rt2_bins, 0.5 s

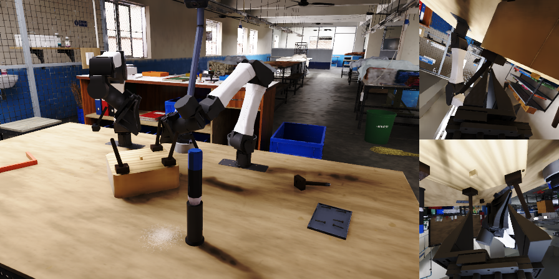R 331 -17 939, -34 69 -64, -87 -49 -7, 75. L 240 32 878, -5 -95 -32, 97 3 -24, 6. Camera 1135 604 1220, -88 -37 -30, -39 92 2

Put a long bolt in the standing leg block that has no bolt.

0 128 128 128 128 128 128 1 128 129 122 128 128 128 255
